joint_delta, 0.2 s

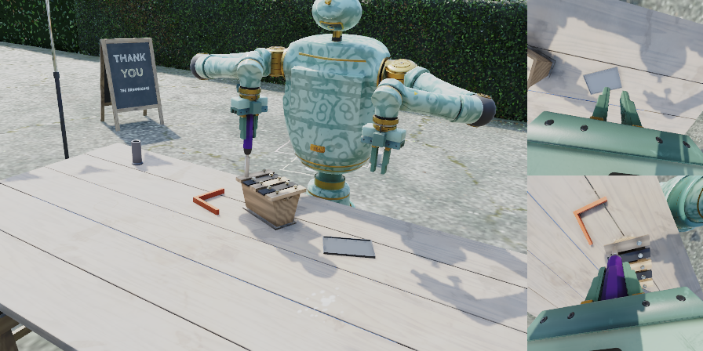R joints 96 31 -82 105 131 -120 47, 455 -111 267, 0 -1 -100, -93 38 0, 28. L joints 78 65 -66 118 129 -124 94, 417 311 239, 0 0 -100, 1 100 0, 20. Torso joints 324. Base. Camera 1628 649 692, -80 -47 -38, -52 85 4

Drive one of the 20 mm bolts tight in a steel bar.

R595504389503494625430472 L510503501502512493505501 T495
